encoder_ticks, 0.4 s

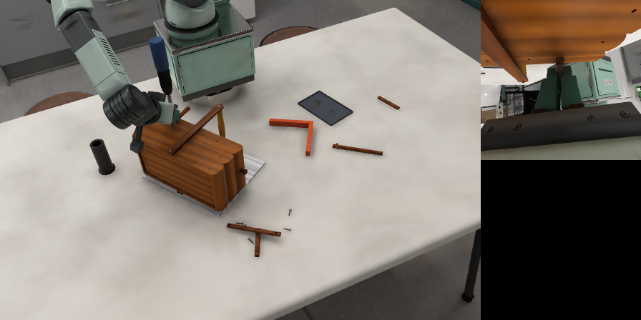R joints 68 65 54 97 -28 87 -140, 307 -198 189, -55 48 -68, -65 -76 -1, 10. Camera 1240 -337 920, -67 22 -70, 39 92 -8
2820,2785,2663,3157,1730,3043,459,10

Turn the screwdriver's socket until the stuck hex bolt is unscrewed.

2779,2789,2662,3147,1691,3079,424,24
